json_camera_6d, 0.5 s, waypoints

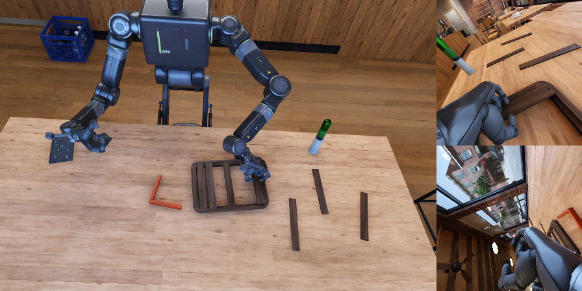R -405 -48 1045, 68 -45 -58, 45 88 -15, 25, tips 17 19 106, 17 74 108, 6 44 74, -10 40 66, -21 39 60. L 160 153 1278, -4 77 64, -99 5 -12, 14, tips 17 -27 107, 17 -66 108, 7 -45 62, -10 -43 56, -22 -41 51. Base. Camera 1881, 6 -61 -79
{"right": {"position": [-0.405, -0.048, 1.045], "rotation": [-0.577, 0.166, -0.800, 0.455, 0.879, -0.146], "gripper": 0.025, "thumb": [0.017, 0.019, 0.106], "index": [0.017, 0.074, 0.108], "middle": [0.006, 0.044, 0.074], "ring": [-0.010, 0.040, 0.066], "little": [-0.021, 0.039, 0.060]}, "left": {"position": [0.160, 0.153, 1.278], "rotation": [0.125, 0.640, -0.758, -0.991, 0.051, -0.120], "gripper": 0.014, "thumb": [0.017, -0.027, 0.107], "index": [0.017, -0.066, 0.108], "middle": [0.007, -0.045, 0.062], "ring": [-0.010, -0.043, 0.056], "little": [-0.022, -0.041, 0.051]}, "base": [0.000, 0.000, 0.000]}

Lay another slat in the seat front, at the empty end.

{"right": {"position": [-0.406, -0.048, 1.045], "rotation": [-0.577, 0.165, -0.800, 0.454, 0.879, -0.146], "gripper": 0.024, "thumb": [0.016, 0.019, 0.106], "index": [0.017, 0.074, 0.107], "middle": [0.006, 0.043, 0.073], "ring": [-0.010, 0.041, 0.064], "little": [-0.021, 0.039, 0.059]}, "left": {"position": [0.159, 0.157, 1.282], "rotation": [0.131, 0.644, -0.754, -0.991, 0.060, -0.121], "gripper": 0.000, "thumb": [0.017, -0.031, 0.105], "index": [0.018, -0.062, 0.106], "middle": [0.007, -0.044, 0.063], "ring": [-0.010, -0.043, 0.056], "little": [-0.021, -0.041, 0.051]}, "base": [0.000, 0.000, 0.000]}
